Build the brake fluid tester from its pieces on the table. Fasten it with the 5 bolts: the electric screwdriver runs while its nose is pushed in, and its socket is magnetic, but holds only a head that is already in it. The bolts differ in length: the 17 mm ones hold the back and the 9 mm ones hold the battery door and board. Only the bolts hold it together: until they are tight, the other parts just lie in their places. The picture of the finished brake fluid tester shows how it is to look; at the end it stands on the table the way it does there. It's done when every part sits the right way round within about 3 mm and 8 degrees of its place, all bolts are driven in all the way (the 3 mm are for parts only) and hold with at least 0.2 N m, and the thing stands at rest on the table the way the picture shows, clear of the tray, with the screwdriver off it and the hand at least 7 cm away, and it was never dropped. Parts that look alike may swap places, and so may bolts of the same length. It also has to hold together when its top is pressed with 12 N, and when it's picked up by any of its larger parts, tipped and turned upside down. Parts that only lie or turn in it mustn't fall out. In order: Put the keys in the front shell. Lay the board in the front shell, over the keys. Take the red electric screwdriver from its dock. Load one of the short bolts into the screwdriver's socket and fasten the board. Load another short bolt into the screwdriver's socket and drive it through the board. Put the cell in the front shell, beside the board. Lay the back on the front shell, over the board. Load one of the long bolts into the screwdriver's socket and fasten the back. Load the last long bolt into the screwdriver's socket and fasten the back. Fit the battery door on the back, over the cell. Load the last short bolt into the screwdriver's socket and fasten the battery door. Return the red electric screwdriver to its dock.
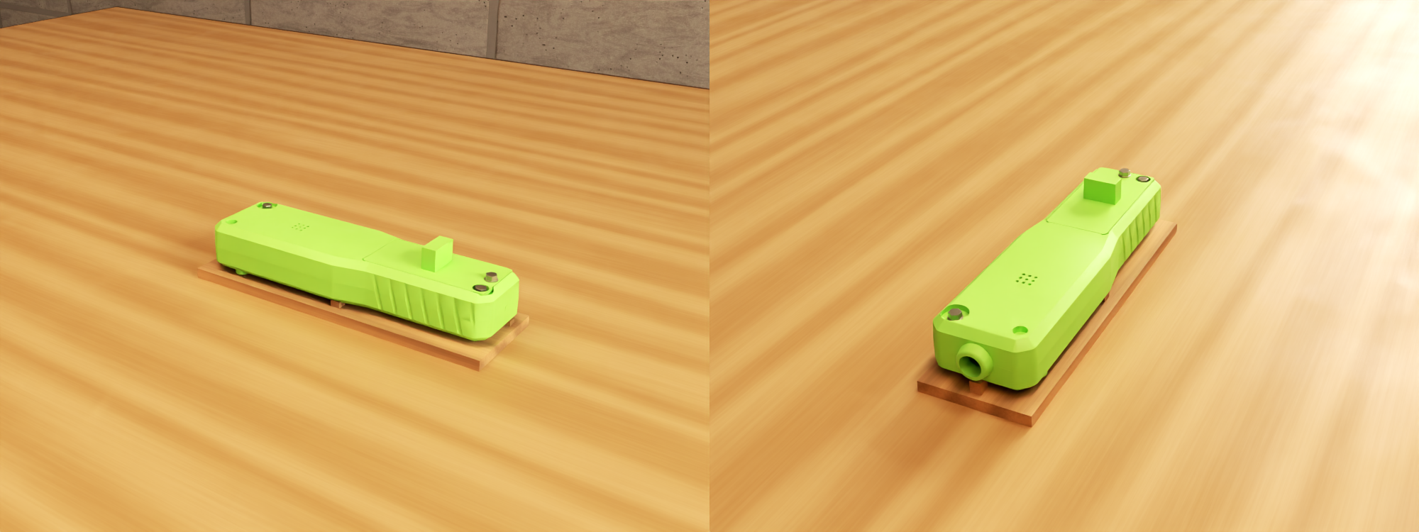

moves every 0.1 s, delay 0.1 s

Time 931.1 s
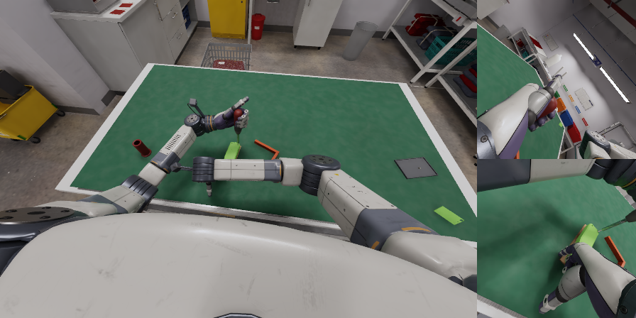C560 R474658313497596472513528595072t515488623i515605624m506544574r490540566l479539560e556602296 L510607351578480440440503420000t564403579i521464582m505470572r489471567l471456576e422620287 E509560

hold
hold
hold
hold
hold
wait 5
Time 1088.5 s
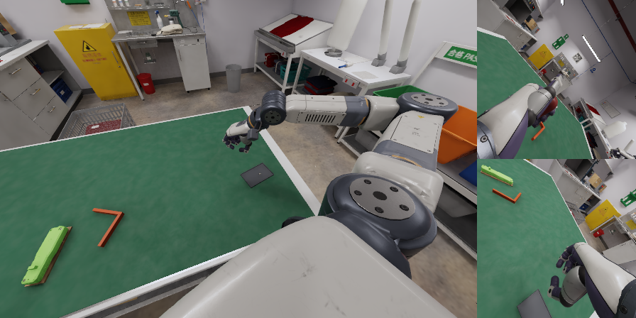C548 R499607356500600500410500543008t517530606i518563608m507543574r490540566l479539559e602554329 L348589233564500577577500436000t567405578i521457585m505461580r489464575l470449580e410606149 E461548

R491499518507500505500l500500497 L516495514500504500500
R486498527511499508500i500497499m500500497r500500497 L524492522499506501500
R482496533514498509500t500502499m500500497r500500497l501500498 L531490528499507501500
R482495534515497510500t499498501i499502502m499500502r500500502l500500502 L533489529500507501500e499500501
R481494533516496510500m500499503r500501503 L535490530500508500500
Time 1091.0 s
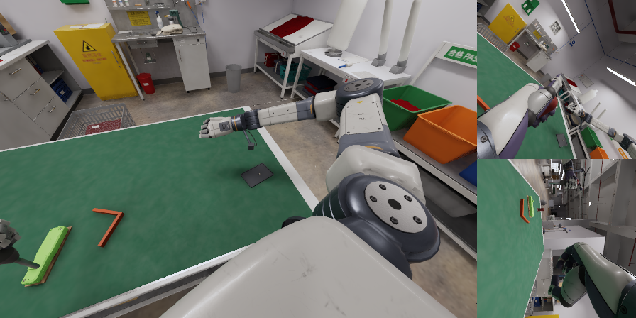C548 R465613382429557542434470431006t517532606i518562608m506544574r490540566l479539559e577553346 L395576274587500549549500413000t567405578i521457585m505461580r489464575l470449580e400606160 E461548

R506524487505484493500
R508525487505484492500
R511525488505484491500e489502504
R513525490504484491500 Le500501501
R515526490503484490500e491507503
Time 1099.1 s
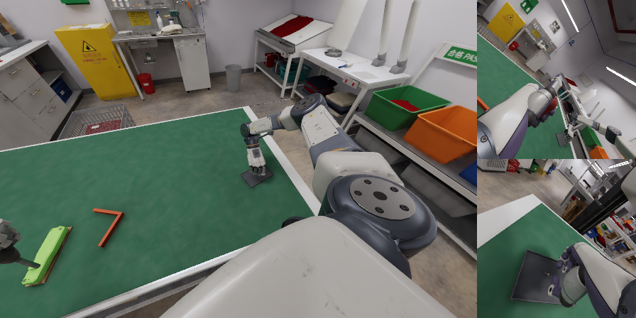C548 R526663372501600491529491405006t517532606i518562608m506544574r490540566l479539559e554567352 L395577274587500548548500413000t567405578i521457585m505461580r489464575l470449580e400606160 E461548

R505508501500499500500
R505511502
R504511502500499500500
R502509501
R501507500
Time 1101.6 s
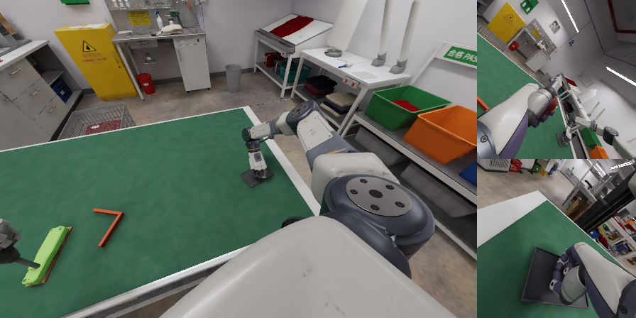C548 R528670372501600491530491405000t518541604i519554606m507544566r491540559l479540553e552572351 L395577274587500548548500413000t567405578i521457585m505461580r489464575l470449580e400606160 E461548

hold
Rt500505498i501494498m500501498r499501498l500501499
R500501500r499501499l500501499
Ri501494497
Rr500502499
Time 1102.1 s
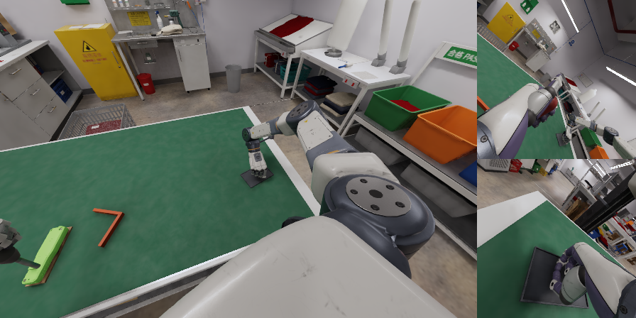C548 R528670372501600491530491405000t518540605i519553607m507545563r490542557l478541551e552572352 L395577274587500548548500413000t567405578i521457585m505461580r489464575l470449580e400606160 E461548

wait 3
R499500500
hold
R500499500
R500498500
R501495500
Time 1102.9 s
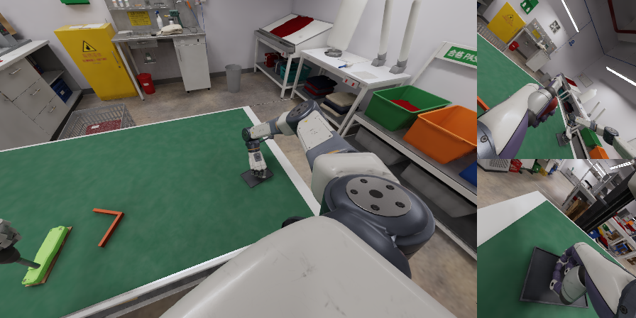C548 R528670372501600491530491405000t518540605i519553607m507545563r490543556l478541551e552571351 L395577274587500548548500413000t567405578i521457585m505461580r489464575l470449580e400606160 E461548

R501492500
R500489500
R500486499
R500487500
R500490500
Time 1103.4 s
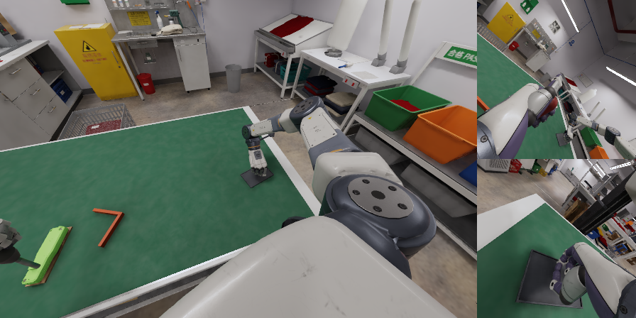C548 R528664372501600491530491405000t518540605i519553607m507545563r490543556l478541551e556567352 L395577274587500548548500413000t567405578i521457585m505461580r489464575l470449580e400606160 E461548

R500494500
hold
hold
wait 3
Rt501507497
Rt502512493i503489492m500500501
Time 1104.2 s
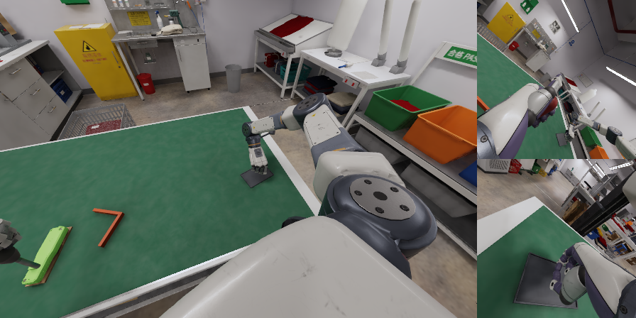C548 R528662372501600491530491405000t518540605i519553607m507545563r490543556l478541551e556566352 L395577274587500548548500413000t567405578i521457585m505461580r489464575l470449580e400606160 E461548

Rt502515491i503486490
Rt502515490i503485489
Rt502516490m500500499
Ri503484489
hold
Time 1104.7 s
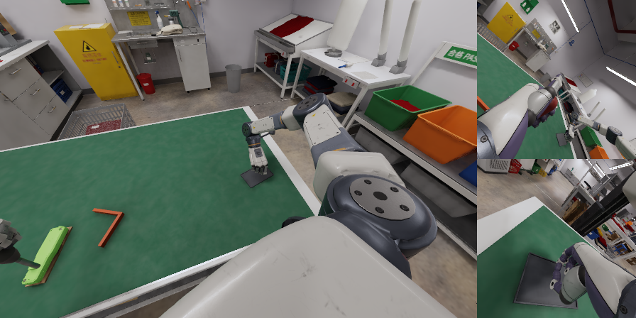C548 R528662372501600491530491405000t518541605i520553607m507545563r490543556l478541551e556566352 L395577274587500548548500413000t567405578i521457585m505461580r489464575l470449580e400606160 E461548

hold
hold
R500499500
R500495500
R500490501
R500484501
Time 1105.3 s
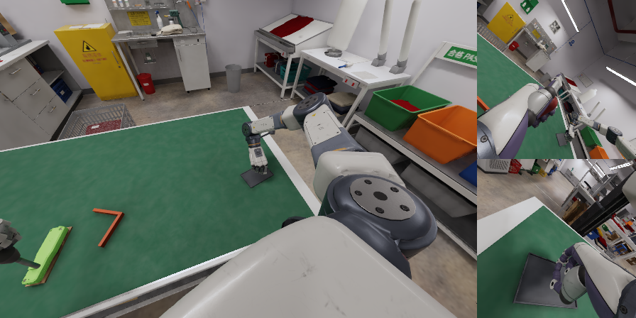C548 R528661372501600491530491405000t518541605i519553607m507545562r490543556l478541551e557565352 L395577274587500548548500413000t567405578i521457585m505461580r489464575l470449580e400606160 E461548

R500482500
R500485500
R500490500
R500494500
R500498500
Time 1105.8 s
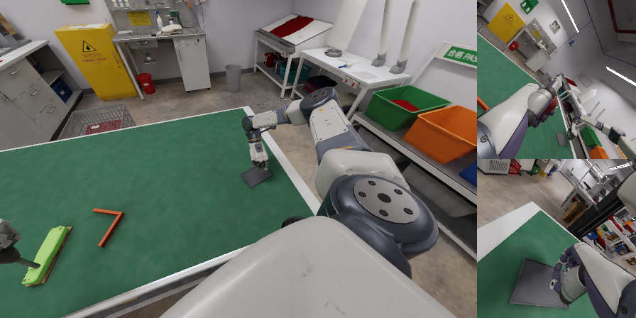C548 R527654372501600491530491405000t518541605i519553607m507545562r490543556l478541551e560562352 L395577274587500548548500413000t567405578i521457585m505461580r489464575l470449580e400606160 E461548

hold
hold
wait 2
B500500492
B500500477
L501499500 B500500458
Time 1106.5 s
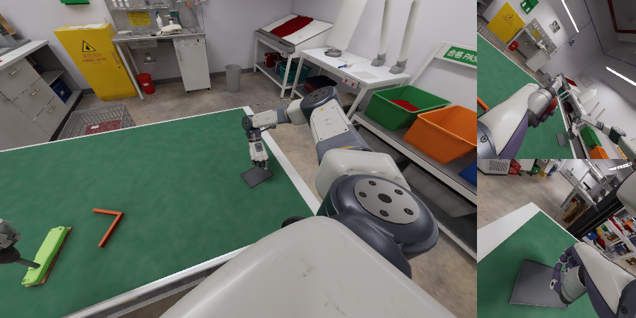C548 R528653372501600491530491405000t518541605i519553607m507545562r490543556l478541551e562562351 L395577274587500549549500413000t567405578i521457585m505461580r489464575l470449580e399606162 E461548

Lm500499494 B500500444
B500500435
B500500432
B500500434
B500500442
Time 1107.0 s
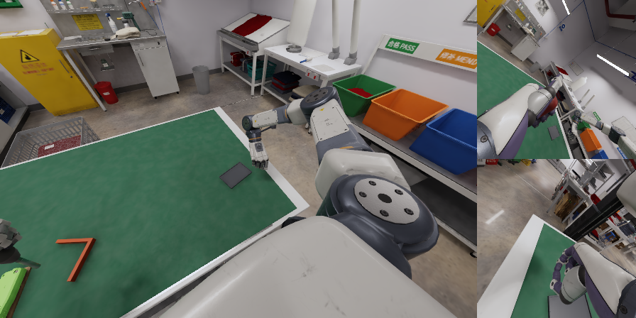C548 R528654372501600491530491405000t518541605i519553607m507545562r490543556l478541551e563562350 L395576274588500548548500412000t567405578i521457585m505462580r489464575l470449580e398606163 E461548

B500500454
B500500470
B500500488
hold
hold
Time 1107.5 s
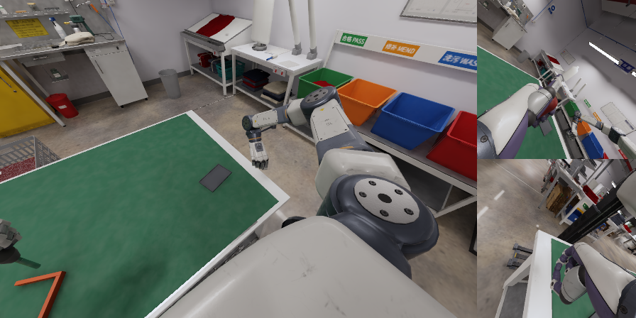C548 R527654372501600491530491405000t518541605i519553607m507545562r490543556l478541551e559562352 L395576274588500548548500412000t567405578i521457585m505462580r489464575l470449580e399606160 E461548

hold
hold
hold
hold
hold
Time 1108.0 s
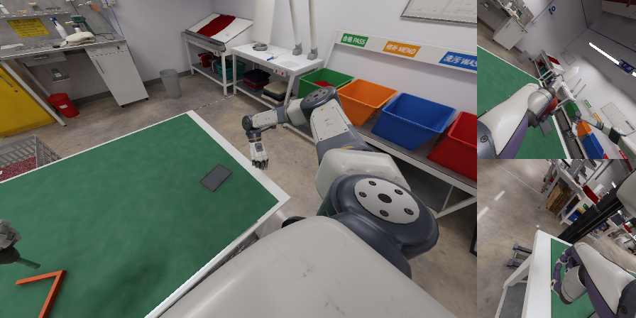C548 R528654372501600491530491405000t518541605i519553607m507545562r490543556l478541551e560562352 L395576274587500548548500413000t567405578i521457585m505462580r489464575l470449580e399606160 E461548

hold
hold
Ri503484488
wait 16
R500499500
R499498500
R497497499500500502500
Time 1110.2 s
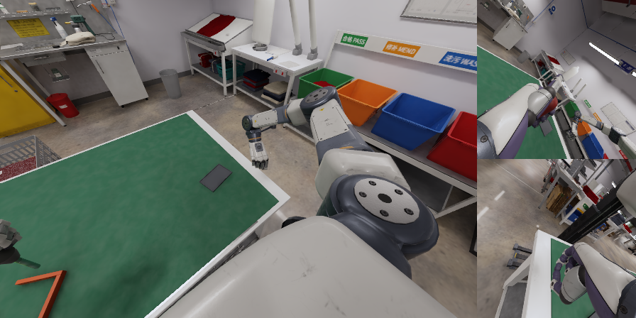C548 R527653372501600491530491405000t518541605i519553607m507545562r490543556l478541551e560562352 L395576274587500548548500413000t567405578i521457585m505462580r489464575l470449580e400606160 E461548

R493496497499500504500
R489495495499500505500 L500500501
R485494494498499507500 L500500504499500500500
R481494494498499509500 L501501508499499499500
R477495493497499511500 L501503512498498498500
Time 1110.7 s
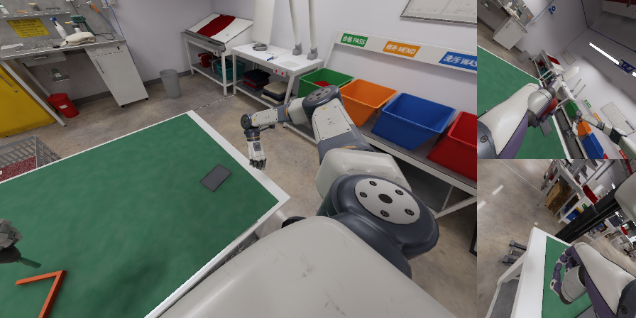C548 R522651370493599489531492405000t518541605i519553607m507545562r490543556l478541551e561561352 L395577275587500548548499413000t567405578i521457585m505462580r489464575l470449580e399606161 E461548

R473496490497499513500 L502504517498498497500
R469497487496499514500 L504505521498498497500
R466498486496499516500 L506505526497497497500r500500497
R465498486496499517500 L507506531497496496500
R464498486496499517500 L509506535497496495500
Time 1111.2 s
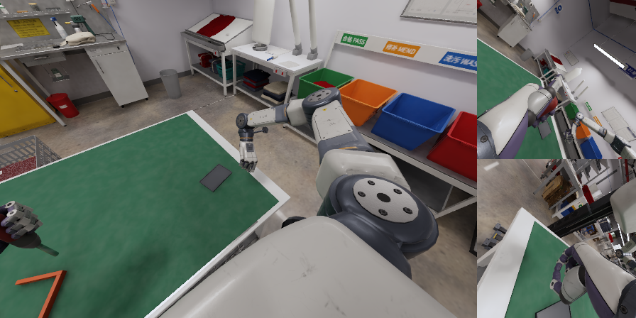C548 R505649364469594483535495406000t518541605i519553607m507545562r490543556l478541551e561563351 L397579286585496552552493415000t567405578i521457585m505462580r489465575l470449580e396607168 E461548

R464499486495499517500 L512505538497496495500
R464499486495499517500e491508501 L515504540497496496500
R465498484495499517500 L517504541497496496500
R466495482495498516500t503516490 L519503540498497496500
R466492481495498516500 L523501537500497497500
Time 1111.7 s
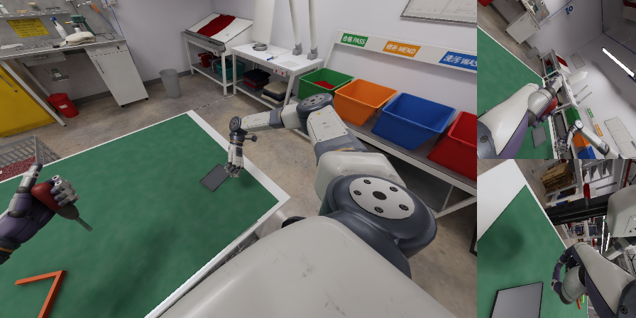C548 R486647356444579475538497408000t518541605i519553607m507545562r490543556l478541551e557568351 L404582307582491557556485418000t567405578i521457585m505462580r489465575l470449580e391609183 E461548

R465490480495498516500 L528500535
R467490480495498516500 L530500532502499499500
R468488478494497516500 L532499530503500500500r500500497e504506531
R470486477494496515500 L534500526503501501500
R470484476494496514500 L537499521504503501500
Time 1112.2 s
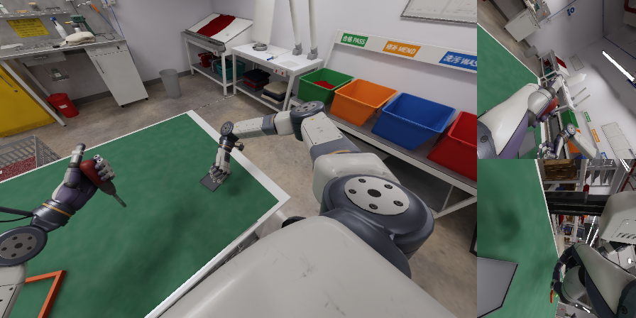C548 R468641345426557465543500410000t518541606i519553607m507545562r490543556l478541551e552573351 L419582324581486558556486418000t567405578i521457585m505462580r489465575l470449580e393612199 E461548

R470483475494496515500 L539500514506505501500m501499494
R471483476494497514500 L537501508506507502500
R473484478495497513500 L533503502505508503500
R475486480495497512500e486507499 L529505497505509503500
R478489482495497510500 L524506494504509503500
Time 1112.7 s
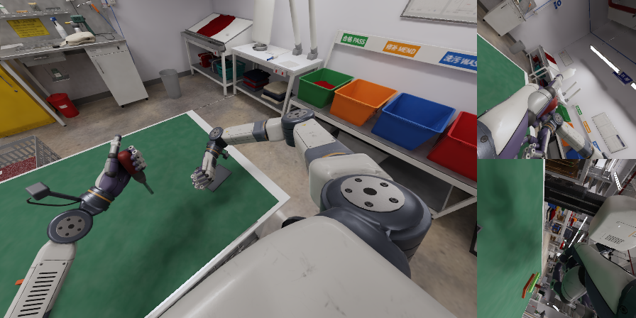C548 R452632332417534455548502413000t518541606i519553607m507545562r490543556l478541551e545578350 L438583329587483547547496412000t567405578i521457585m505462580r489465575l470449580e400618207 E461548

R480490485496498509500 L520506493503509502500
R484492488496499507500 L515505493502508502500
R488494491497499505500 L511504493501506502500r500500497
R493497494498499503500 L506502495501504502500
R496497496499499502500 L503501496500503501500l500501499
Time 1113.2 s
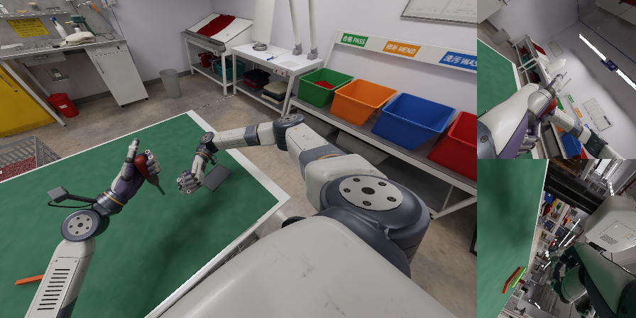C548 R443627326416520451551502414000t518541606i519553607m507545562r490543556l478541551e540581349 L446585325593484534535501406000t567405578i521457585m505462580r489465574l470449579e405622208 E461548

R498499498 Lm500499494
R499499500500500501500
hold
R501500500 Lr500500497
L500500500
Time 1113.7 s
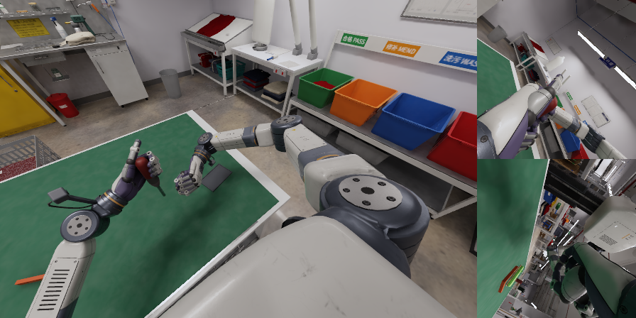C548 R442626325415519450551503414000t518541606i519553607m507545562r490543556l478541551e540581349 L447586324593484532533501406000t567405578i521457585m505462579r489465574l470450579e405622208 E461548

hold
hold
Lm500499494
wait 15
Ri504484487
hold
hold
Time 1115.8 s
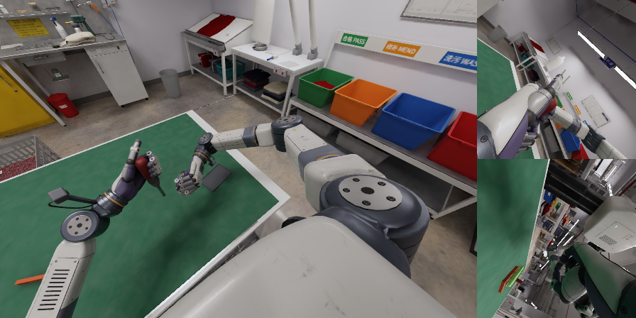C548 R443627325415519450551503414000t518541606i519553607m507545562r490543556l478541551e540581349 L447586324593484532533501406000t567405578i521457585m505462579r489465574l470450579e405622208 E461548

hold
hold
hold
hold
hold
hold
hold
hold
Ri504484487
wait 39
Rt502515491
hold
hold
hold
hold
hold
hold
hold
hold
hold
hold
hold
hold
hold
hold
hold
hold
hold
hold
R498501499t502511494i503487490
R496502498t502509495i503488491
R492505495t501508496i502489492
R488508493t501507496i502490492
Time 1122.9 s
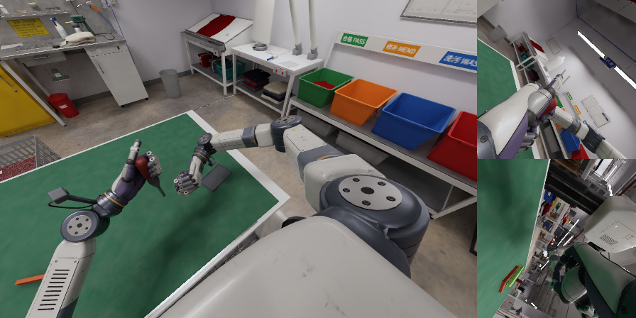C548 R442627325415519450551503414000t518541606i519553607m507545562r490543556l478541551e539582349 L447586324593484532533501406000t567405578i521457585m505462579r489465574l470450579e405622208 E461548

R485509491t501507497i502491493
R484510491t501506497
R485508491
R486507492i502492494
R490504494
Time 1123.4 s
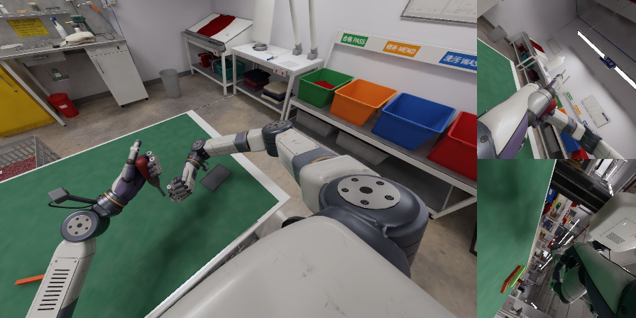C548 R434632320415519450551503414000t518541606i519553607m507545562r490543556l478541551e531586347 L447586324593484532533501406000t567405578i521457585m505462579r489465574l470450579e405622208 E461548

R494502495
Rt501505498
hold
R500500500
hold
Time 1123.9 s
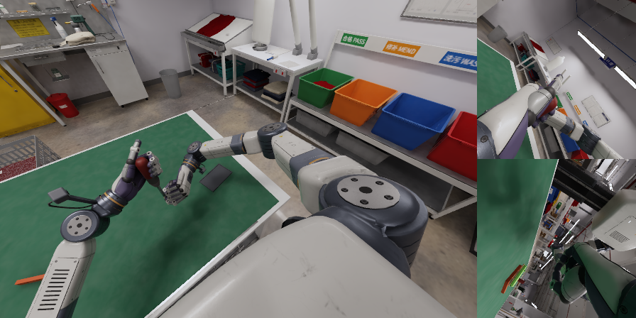C548 R432632319415519450551503414000t518541606i519553607m507545562r490543556l478541551e529586346 L447586324593484532533501406000t567405578i521457585m505462579r489465574l470450579e405622208 E461548

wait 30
Rt500505497
hold
Rt500505498
hold
hold
hold
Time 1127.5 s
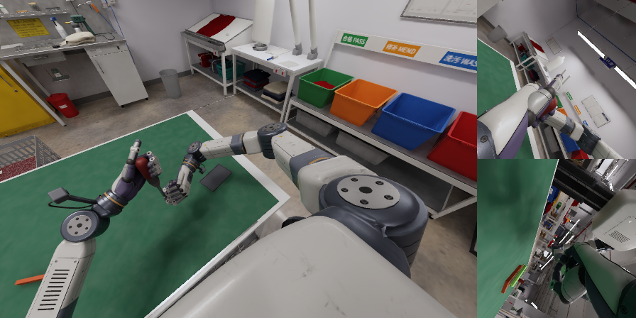C548 R432632319415519450551503414000t518540606i519553607m507545562r490543556l478541551e529586346 L447586324593484532533501406000t567405578i521457585m505462579r489465574l470450579e405622208 E461548

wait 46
L500500500500501501500
L500500499500503501500
L500499498500506500500
L500499497500510500500
L500499496500513500500
L499499495500516501500
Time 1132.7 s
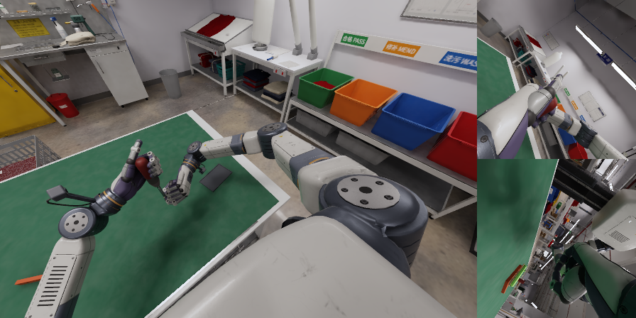C548 R432632319415519450551503414000t518540606i519553607m507545562r490543556l478541551e529586346 L447586323596484522522501403000t567405578i521457585m505462579r489465574l470450579e405622211 E461548

L499499494500517501500
L500499494500517501500r500500497
L500499494500517500500
L500499494501516500500
L500499495501513501500
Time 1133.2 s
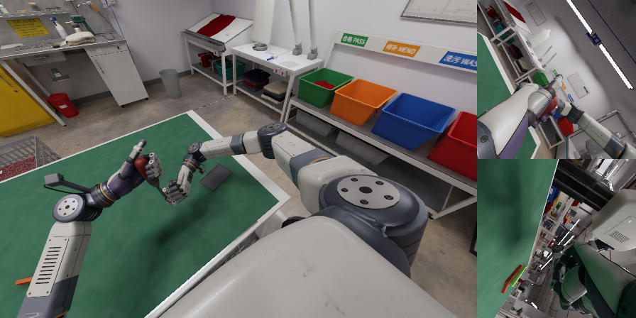C548 R432632319415519450551503414000t518540606i519553607m507545562r490543556l478541551e529586346 L447586319599484496496501400000t567405578i521457585m505462579r489465574l470450579e404619218 E461548

L500499497500509501500
L500499499500505501500
hold
hold
hold
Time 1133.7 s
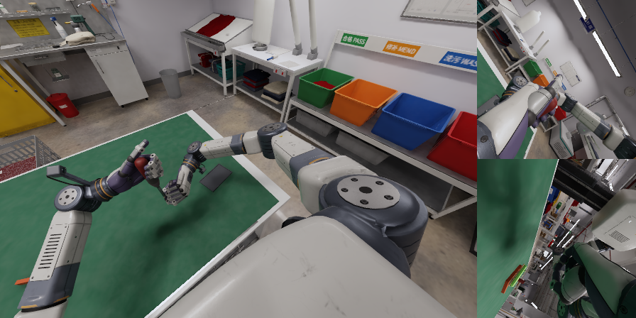C548 R432632319415519450551503414000t518540606i519553607m507545562r490543556l478541551e529586346 L447585317597484482482502402000t567405578i521457585m505462579r489465574l470450579e404617223 E461548

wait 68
Rt499505498
hold
hold
hold
hold
hold
hold
hold
hold
hold
hold
hold
hold
hold
hold
R500500500500500499500
R501499501
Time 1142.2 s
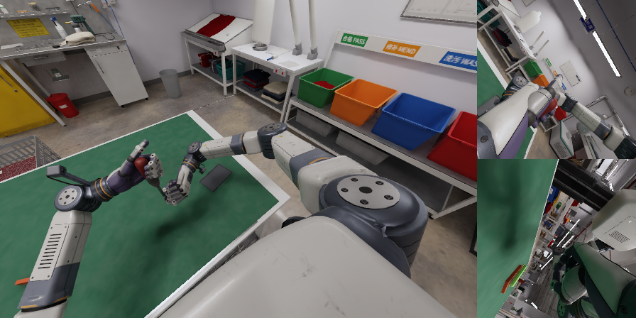C548 R432633319416519450551502414000t518540606i519553607m507545562r490543556l478541551e529586346 L447585317597484482482502402000t567405578i521457585m505462579r489465574l470450579e403617223 E461548

R501498501500499499500
R501497502
R500497501
R500497501499500499500
R501497500
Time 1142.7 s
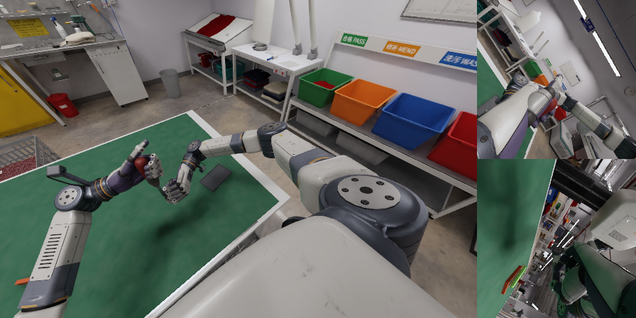C548 R432631319416520449552501415000t518540606i519553607m507545562r490543556l478541551e529585347 L447585317597484482482502402000t567405578i521457585m505462579r489465574l470450579e404617223 E461548

R501497500
hold
R500498500
hold
hold
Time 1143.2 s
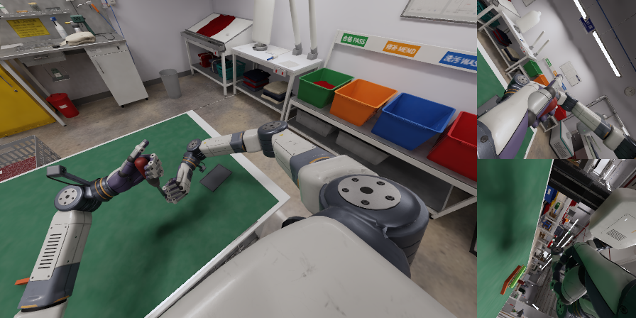C548 R432630319416520449552501415000t518540606i519553607m507545562r490543556l478541551e529585347 L447586317597484482482502402000t567405578i521457585m505462579r489465574l470450579e404617223 E461548

hold
R500500500t501505497
hold
hold
Ri502493495
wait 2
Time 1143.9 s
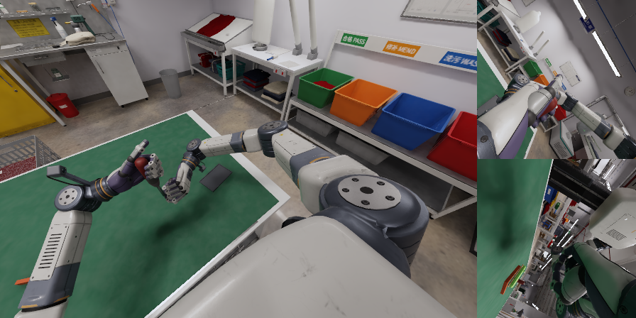C548 R432630319416520449552501415000t517540605i522553607m507545562r490543556l478541551e529585347 L447586317597484482482502402000t566405578i521457585m505462579r489465574l470450579e404617223 E461548

Rt501506498
R500499500
R501499499
hold
hold
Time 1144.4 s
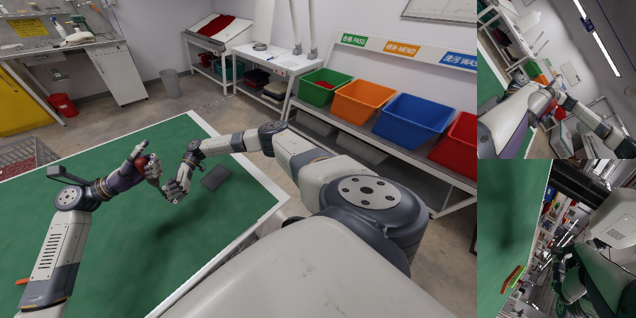C548 R432630319416520449552501415000t517541606i523552607m507545562r490543556l478541551e530585347 L447585317597484482482502402000t566405578i521457585m505462579r489465574l470450579e403617223 E461548

L500500499
Rt502505497
hold
R500499500i498493494
hold
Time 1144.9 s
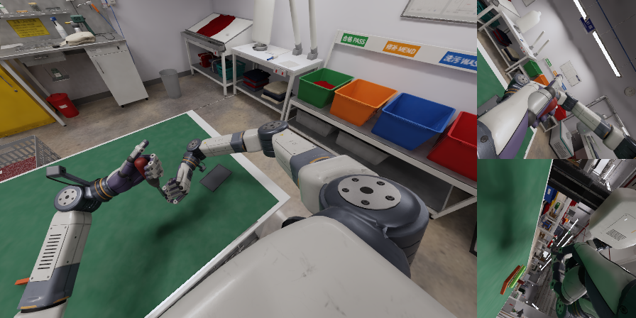C548 R432630319416520449552501415000t518541605i523553607m507545562r490543556l478541551e530585347 L447585317597484482482502402000t566405578i521457585m505462579r489465574l470450579e404617223 E461548

R500500500
R500501500
Rt502506498
R501501500
hold
R500501500
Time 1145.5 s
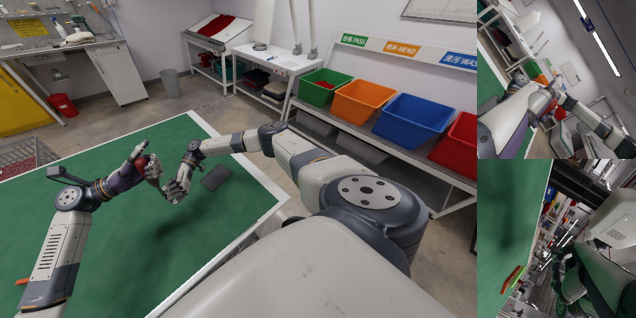C548 R432630319416520449552501415000t518541605i523553607m507545562r490543556l478541551e530585347 L447586317597484482482502402000t566405578i521457585m505462579r489465574l470450579e404617223 E461548

hold
Rt503505497
Rt502504499i498494496
Rt500504498i498497499m500500501
Rt500505497i499496498 L500500500
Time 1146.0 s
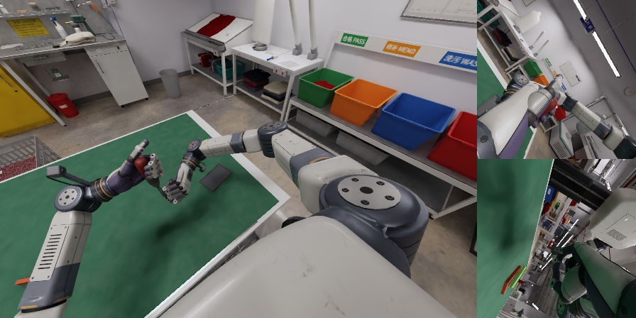C548 R432631319416520449552501415000t518542605i521551606m507545562r490543556l478541551e529585347 L447585317597484482482502402000t566405578i521457585m505462579r489465574l470450579e403617223 E461548

Rt501506496i500495497
R500498499t501507496i500494497
R501497499
R500496499
R499496500m500500499
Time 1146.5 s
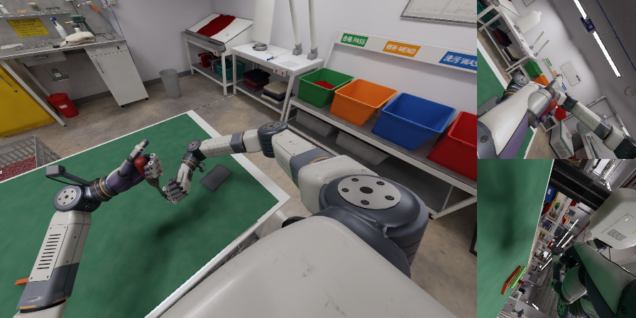C548 R432631319416520449552501415000t517541606i519551607m507545563r490543556l478541551e530585347 L447585317597484482482502402000t566405578i521457585m505462579r489465574l470450579e403617223 E461548

R499496499
R500497499
hold
R502498499t501508496
R502498500t501506496i501495497
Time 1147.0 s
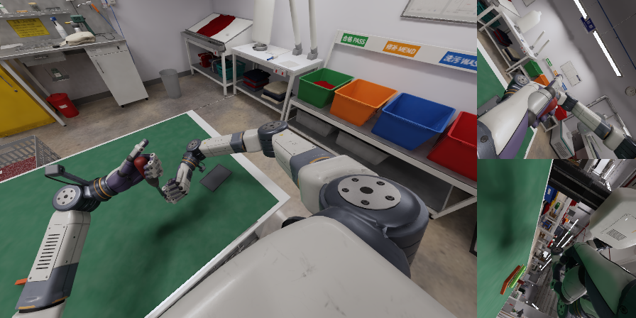C548 R432630319416520449552501415000t517541606i519551607m507545562r490543556l478541551e530585347 L447585317597485482482502402000t567405578i521457585m505462579r489465574l470450579e403617223 E461548

R502498501t501504498i501497499m500500502r500500501l500500501
R501498502m500500503r500499502l500499502
Rm500499504r500499503
R500499502t500505497i500497498l501499502
R499499501t500506497m500500502
